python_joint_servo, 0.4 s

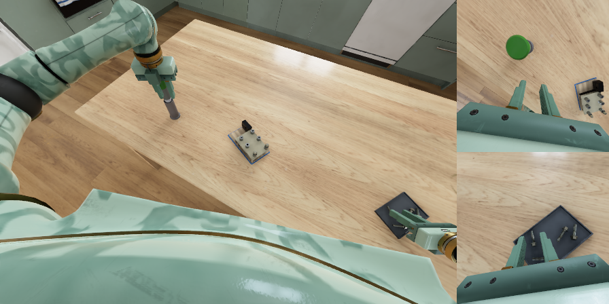R joints 87 102 -141 105 -93 -9 170, 293 -520 38, 63 12 -77, 18 -98 0, 29. L joints 70 49 -63 93 114 -119 90, 510 301 191, 0 0 -100, 19 -98 0, 29. Torso joints 343. Base. Camera 126 12 599, 45 9 -89, 19 -98 0
right.servo_j([1.523, 1.774, -2.456, 1.825, -1.626, -0.158, 2.963])
right.gripper.move(0.029)
left.servo_j([1.226, 0.857, -1.106, 1.624, 1.985, -2.075, 1.575])
left.gripper.move(0.029)
torso.move(0.343)
base.move(0.000, 0.000, 0.000)

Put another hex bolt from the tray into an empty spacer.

right.servo_j([1.530, 1.761, -2.481, 1.817, -1.599, -0.182, 2.952])
